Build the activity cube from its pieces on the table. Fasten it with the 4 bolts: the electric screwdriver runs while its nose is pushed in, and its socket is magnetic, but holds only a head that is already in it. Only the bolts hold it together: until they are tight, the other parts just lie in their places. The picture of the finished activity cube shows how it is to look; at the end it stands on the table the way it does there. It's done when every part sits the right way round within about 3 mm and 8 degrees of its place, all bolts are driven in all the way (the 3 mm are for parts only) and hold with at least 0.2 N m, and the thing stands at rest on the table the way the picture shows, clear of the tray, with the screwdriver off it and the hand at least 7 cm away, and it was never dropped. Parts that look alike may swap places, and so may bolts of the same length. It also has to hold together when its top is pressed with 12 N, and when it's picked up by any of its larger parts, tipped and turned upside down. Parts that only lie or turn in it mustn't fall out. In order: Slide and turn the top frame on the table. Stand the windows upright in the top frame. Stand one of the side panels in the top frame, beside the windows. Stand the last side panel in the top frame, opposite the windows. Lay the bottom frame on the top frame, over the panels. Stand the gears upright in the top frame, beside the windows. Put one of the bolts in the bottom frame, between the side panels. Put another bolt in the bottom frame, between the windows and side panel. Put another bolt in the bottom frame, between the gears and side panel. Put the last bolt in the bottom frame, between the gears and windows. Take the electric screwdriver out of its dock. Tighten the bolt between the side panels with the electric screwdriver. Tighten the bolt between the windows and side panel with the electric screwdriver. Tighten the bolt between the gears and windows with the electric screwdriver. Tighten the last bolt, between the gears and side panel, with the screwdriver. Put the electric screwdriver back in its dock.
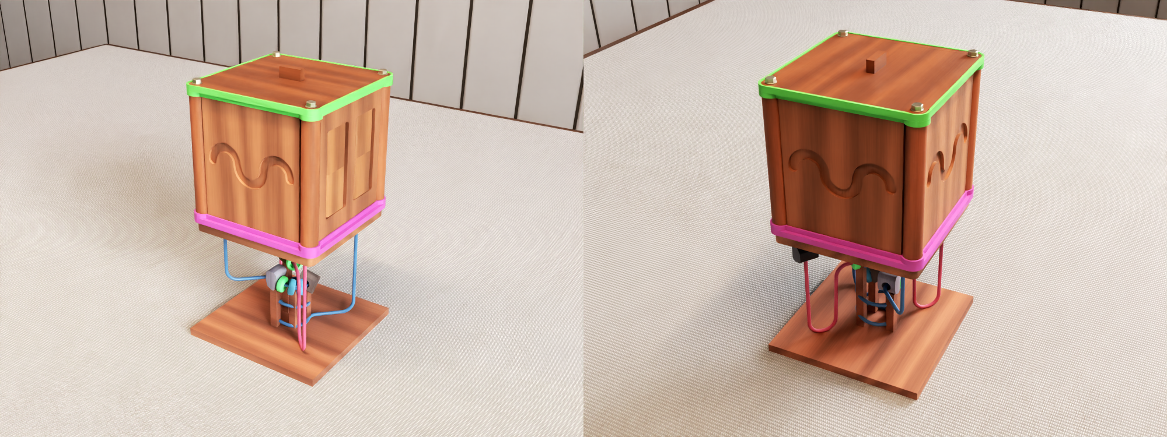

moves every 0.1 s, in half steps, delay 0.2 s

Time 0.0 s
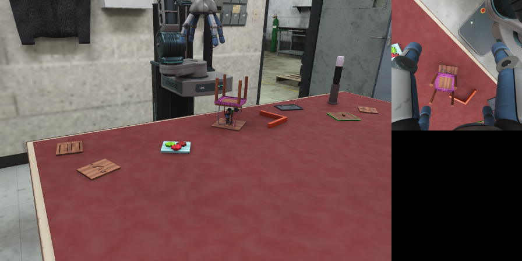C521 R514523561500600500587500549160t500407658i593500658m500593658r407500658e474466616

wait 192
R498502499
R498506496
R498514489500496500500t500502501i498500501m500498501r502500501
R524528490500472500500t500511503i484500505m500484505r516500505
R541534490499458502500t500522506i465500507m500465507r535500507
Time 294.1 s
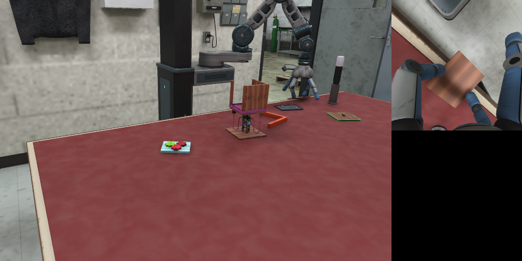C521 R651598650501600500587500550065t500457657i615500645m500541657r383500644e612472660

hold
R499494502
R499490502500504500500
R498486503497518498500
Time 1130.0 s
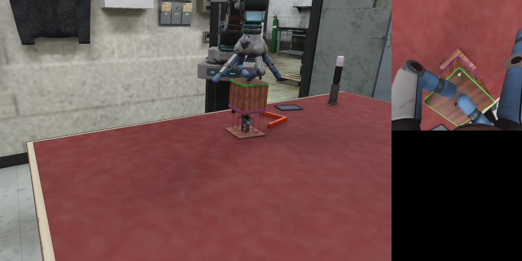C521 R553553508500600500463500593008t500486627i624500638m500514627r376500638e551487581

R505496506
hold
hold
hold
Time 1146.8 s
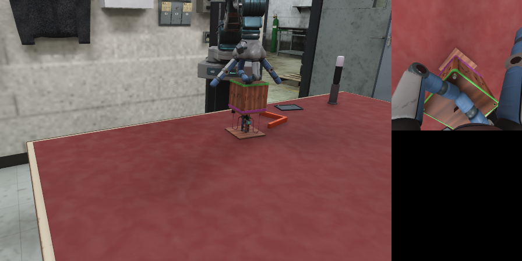C521 R552557509500600500471500596000t500492627i624500639m500508627r377500639e550485581

Rr501500501
hold
Rt500501499m500499499
Rt500502498i498500501m500497497
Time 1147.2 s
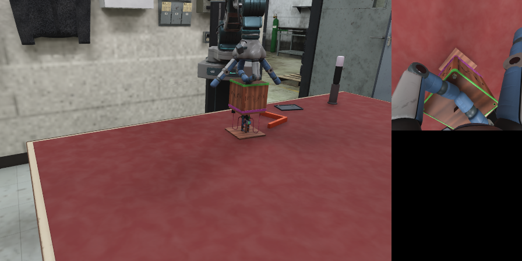C521 R552557509500600500471500596000t500492628i622500640m500508627r379500641e550485581

Ri495500504r503500502
Rt500503498i493500505m500497497r506500505
Ri493500505r507500505
R500498500i493500505r507500505
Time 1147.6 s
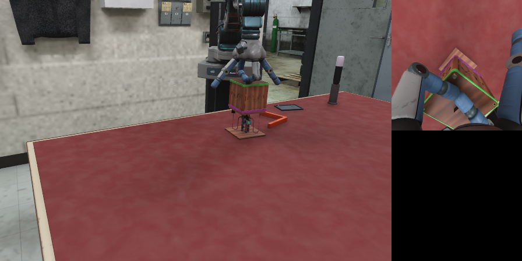C521 R552557509500600500471500596000t500492627i620500642m500507627r380500642e550485581

Ri493500505r507500505
R500494500i493500505r507500505
R500488500i493500504r507500505
R500482500i493500504
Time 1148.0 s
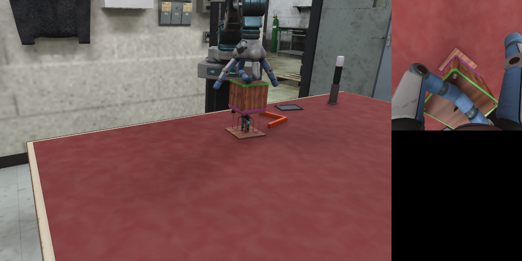C521 R552557509500600500471500596000t500494626i611500648m500507626r390500649e550485581

R500478500i492500504r501500501
R500480500i493500504r498500498
R500484500i494500503r496500498
hold
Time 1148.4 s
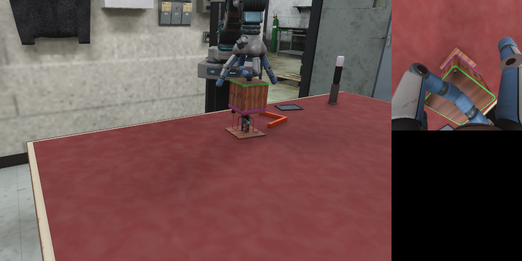C521 R552553509500600500471500596000t500494626i602500653m500507626r394500652e550485581

hold
R499500502
hold
hold
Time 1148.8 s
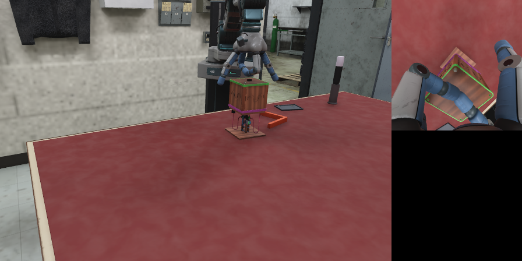C521 R552552509500600500471500596000t500494626i598500656m500507626r391500651e550485582

hold
R500498500500492500500
R500494500500482500500
R500490500500468500500
R502486501500456500500
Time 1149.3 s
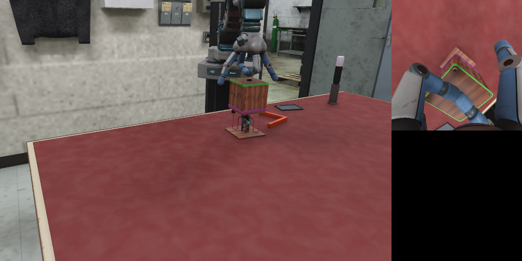C521 R552551509500600500469500595000t500494626i598500656m500507626r391500650e550484582

R503484502500448500500
R502484504500442500500
R502486504500440500500
R501488506500440500500
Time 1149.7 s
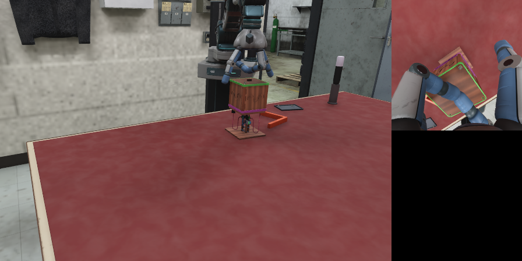C521 R552549509500600500447500585000t500494626i598500656m500507626r391500650e549484582

R501490506500440500500
R501490506500440500500
R503490507500440500500
R503492507501440498500
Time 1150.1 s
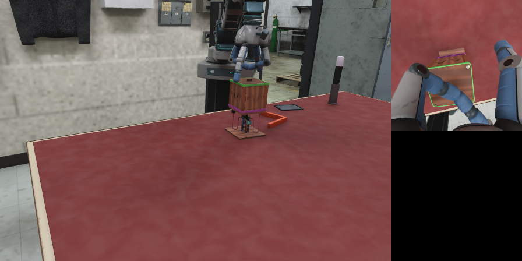C521 R553546511500600500412500548000t500494626i598500656m500507626r391500650e549482583

R504496508501440498500
R503498507500440500500
R504498508500440500500
R504496508500440500500
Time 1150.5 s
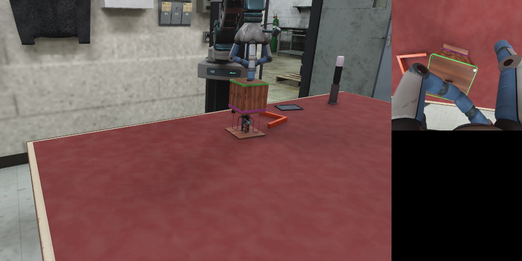C521 R553544512500600500401500510000t500494626i598500656m500507626r391500650e547480584

R503500507500440500500
R503500507500440500500
R503502507500440500500
R503504507500440500500
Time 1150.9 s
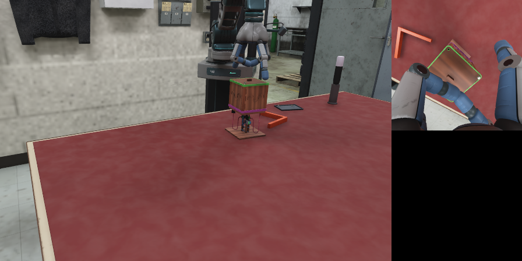C521 R554544513500600500408500460000t500494626i598500656m500507626r391500650e547478585

R503508507500440500500
R503508507500440500500
R503508507500440500500
R501510506500440500500
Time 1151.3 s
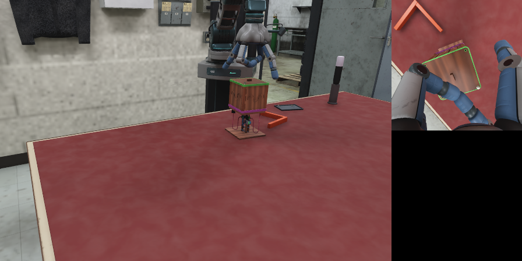C521 R555545515500600500431500428000t500494626i598500656m500507626r391500650e546477587

R501512506500440500500
R503514507502440501500
R504516505500440500500e492508501
R502516504500442500500
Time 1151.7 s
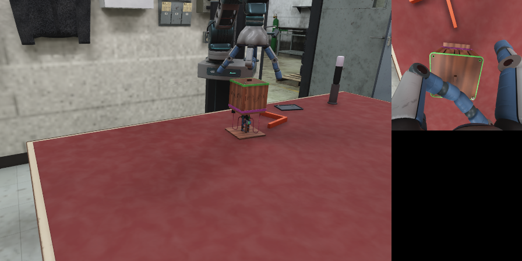C521 R555548516500600500475500403000t500494626i598500656m500507626r391500650e544477587

R499516504500444500500
R500516503500450500500
R502514501500464500500
R500508500500478500500
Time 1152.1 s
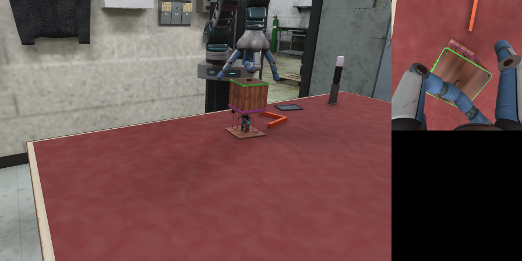C521 R555551517500600500518500402000t500494626i598500656m500507626r391500650e543478588

R502502501500488500500
hold
hold
hold
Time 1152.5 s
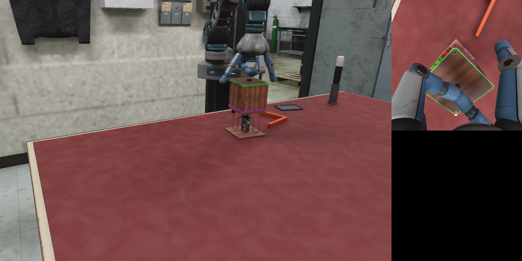C521 R556553517500600500537500407000t500494626i598500656m500507626r391500650e543478588

hold
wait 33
Re506496499
Re510492500
hold
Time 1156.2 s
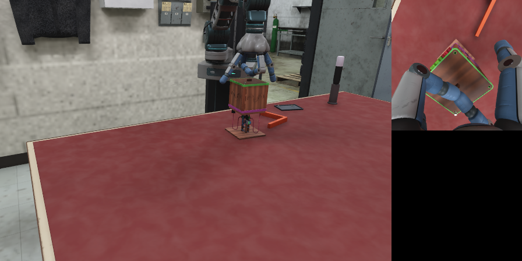C521 R556553517500600500537500407000t500494626i598500656m500507626r391500650e543478588

Re507494500
hold
hold
hold
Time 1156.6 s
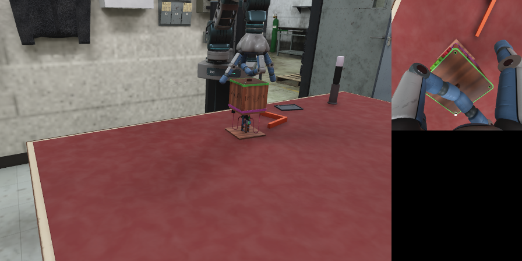C521 R556553517500600500537500407000t500494626i598500656m500507626r391500650e544477588

hold
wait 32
R500502500
R500506500
R502508501
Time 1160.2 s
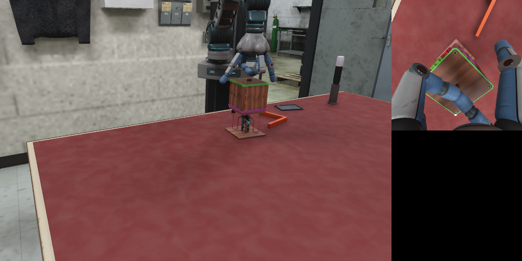C521 R556553517500600500537500407000t500494626i598500656m500507626r391500650e545477588

R502510501
R502508501
R500506500
hold
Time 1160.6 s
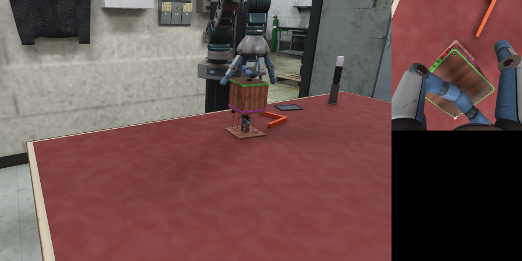C521 R556555517499600500537500407000t500494626i598500656m500507626r391500650e545477588

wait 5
Rt500501499m500498498
Rt500501500m500499500
Rt500498500m500502500
Rt500496500m500504500
Rt500492500i503500498m500507500r498500499
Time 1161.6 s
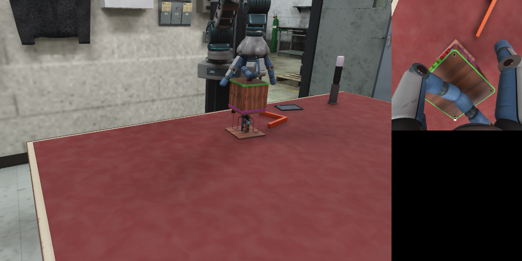C521 R556555517500600500537500407000t500493627i598500656m500507627r391500650e545477588

Ri513500493r493500495
Ri515500491m500504501r490500492
Rt500499501i519500488r490500492
R500500500501500498500i515500490r491500493
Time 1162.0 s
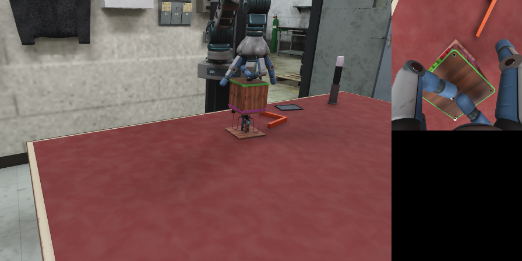C521 R556555517500600500537500407005t500488627i599500655m500512627r390500650e545477588

R497502498502500494500i510500492
R492502497504500491500i505500495r496500496
R488504496505500489500
R492506497505500489500
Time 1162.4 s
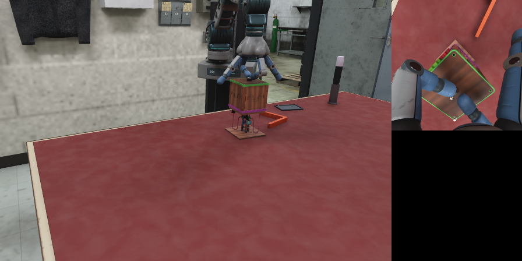C521 R556555517500600500537500407010t500485628i620500642m500514627r379500641e544477587

R495506497i501500499
R497506500
hold
hold
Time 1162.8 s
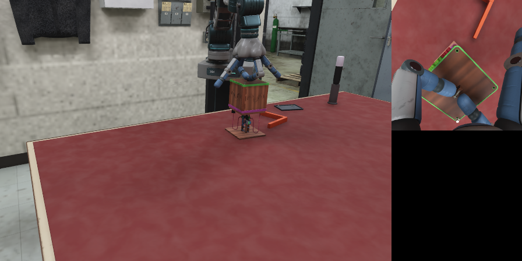C521 R554556516508600503537500407010t500485628i623500639m500514627r376500638e540480584

hold
hold
Re509496501
hold
hold
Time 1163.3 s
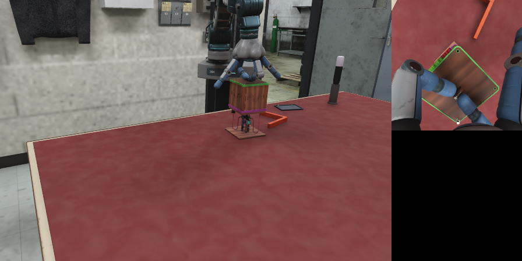C521 R554557517508600503537500407010t500485628i624500638m500514627r376500638e540480584

hold
hold
hold
hold
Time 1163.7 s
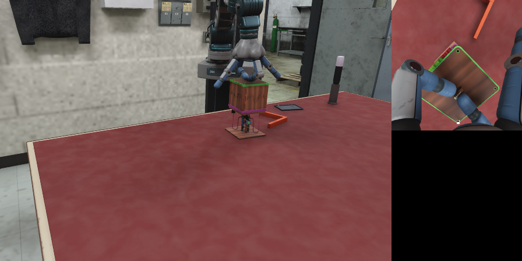C521 R554557517508600503537500407010t500485628i624500638m500514627r376500638e541480585

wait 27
R498500499
R497500498497500500500
R497500498
hold
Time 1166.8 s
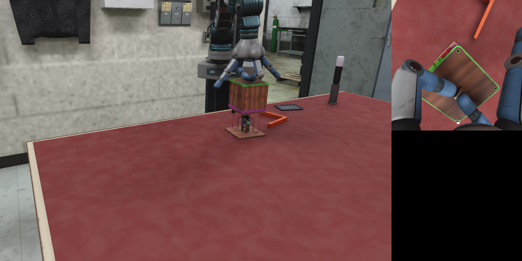C521 R554557516508600503537500407010t500485628i624500638m500514627r376500638e541480584

R498500499
hold
hold
hold
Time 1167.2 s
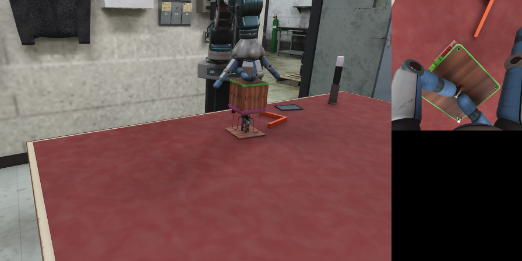C521 R554557516508600502537499407010t500485628i624500638m500514627r376500638e541479585

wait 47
R500500500499500502500
hold
hold
hold
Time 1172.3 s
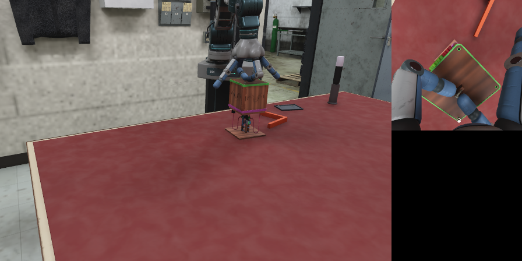C521 R554557516507600502537499407010t500485628i624500638m500514627r376500638e541479585

hold
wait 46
R500500500500500503500
hold
hold
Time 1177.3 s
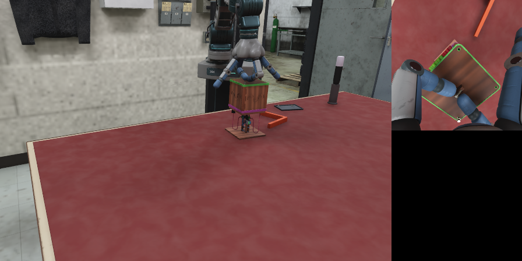C521 R554557516507600502537499407010t500485628i624500638m500514627r376500638e541479585

hold
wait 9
Rt500501499i499500501m500498499r502500501
Ri497500503r504500503
Rt500501499i495500504r506500505
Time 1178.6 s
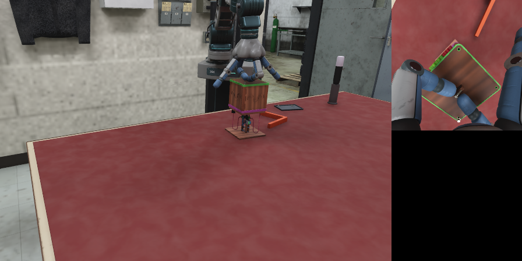C521 R554557516506600502537500407010t500485628i624500638m500514627r376500638e542479585

Rt500501499i495500504r505500504
Ri496500503r505500504
Rt500501500i494500505r505500504
Ri494500505r505500504
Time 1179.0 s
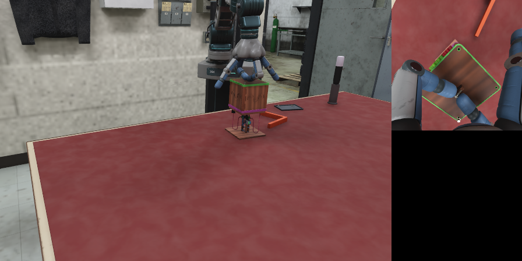C521 R554557516506600502537500407007t500487626i618500643m500513626r382500643e542479585

Ri496500503r504500503
Ri501500499m500499499
hold
Ri499500500
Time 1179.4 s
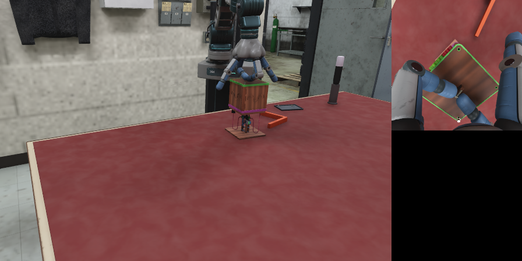C521 R554557516506600502537500407006t500487627i613500647m500513626r387500647e542479585

Rm500499500
Ri497500502
hold
Rt500501500
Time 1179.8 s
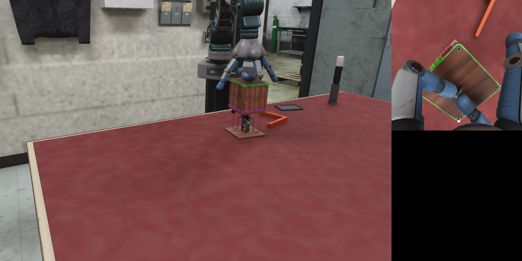C521 R554557516506600502537500407006t500487627i613500647m500512626r388500647e542479585

hold
hold
hold
hold
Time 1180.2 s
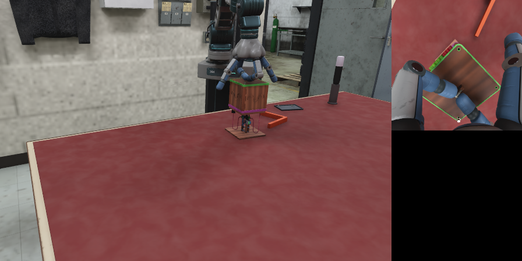C521 R554557516506600502537500407005t500488627i612500648m500512626r388500648e542479585

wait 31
R500498500
R500496500
R500496500
hold
hold
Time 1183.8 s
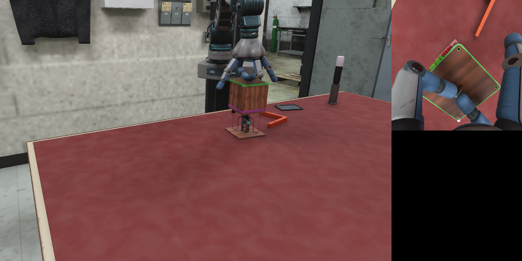C521 R554557516506600502537500407005t500488627i611500648m500512626r388500648e542479585

hold
hold
hold
hold
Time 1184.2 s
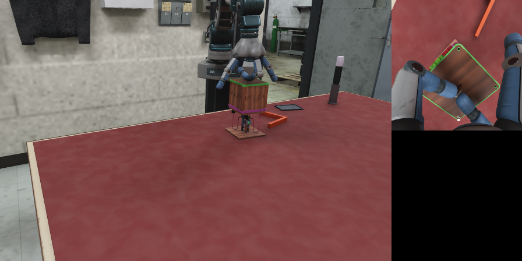C521 R554556516506600502537500407005t500488627i611500648m500512626r388500648e542479585

hold
hold
hold
hold
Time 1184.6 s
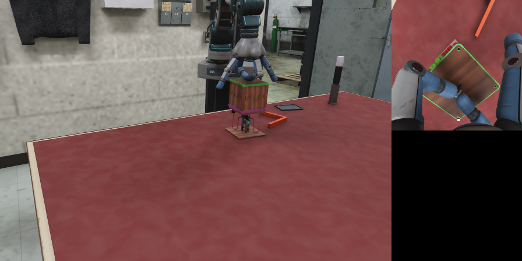C521 R554556516506600502537500407005t500488627i611500648m500512626r388500648e542479585

hold
hold
hold
hold
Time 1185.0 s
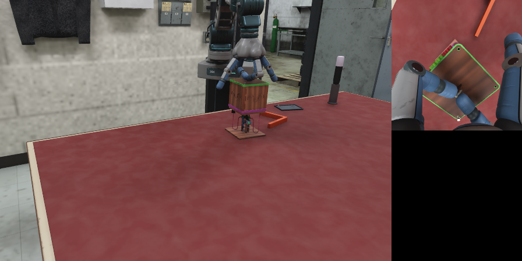C521 R554556516506600502537500407005t500488627i611500648m500512626r388500648e542479585

hold
hold
hold
hold
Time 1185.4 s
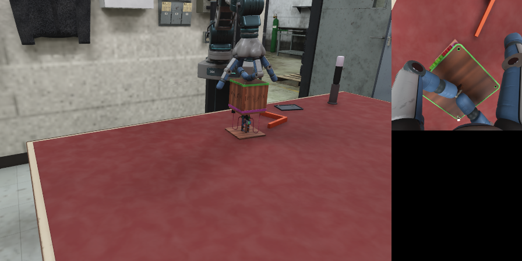C521 R554556516506600502537500407005t500488627i611500648m500512626r388500648e542479585

hold
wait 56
R500498500
R500496500
R500496500
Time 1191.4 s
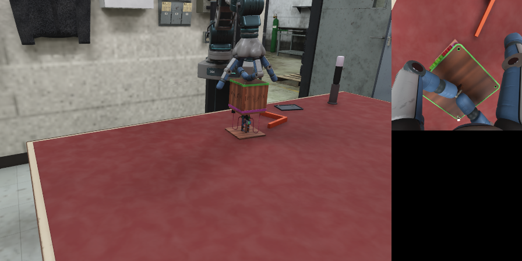C521 R554556516506600502537500407005t500488627i611500648m500512626r388500648e542479585

R500494500
R502494501498498499500
R503494500498496499500
R505494496500494500500
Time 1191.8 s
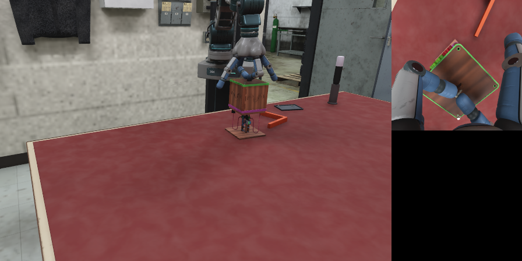C521 R554555516506600502537500407005t500488627i611500648m500512626r388500648e542479585

R506494495500492503500
R509498494499490502500
R511498495499488502500
R512500494499486502500
